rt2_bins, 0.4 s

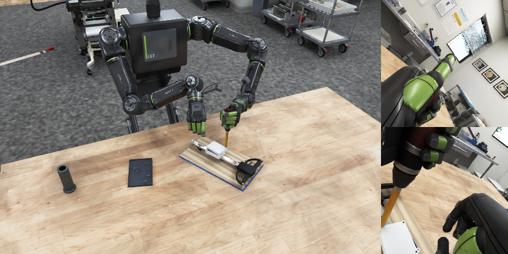R 550 31 117, 31 2 -95, 88 -39 28, 1, tips 18 35 107, 19 59 108, 6 43 74, -10 40 66, -21 39 59. L 594 55 249, -1 -99 12, -100 0 -10, 0, tips 68 -94 80, 22 -41 78, 5 -33 70, -11 -32 67, -29 -44 75. Base. Camera 1403 -379 907, -73 30 -62, 38 93 1

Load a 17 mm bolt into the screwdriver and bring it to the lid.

0 128 128 128 128 128 128 253 128 128 128 128 128 128 128 128 128 128 128 128 128 128 128 128 128 128 128 128 128 255 128 128 128 128 128 128 128 128 128 128 128 128 128 128 128 128 128 128
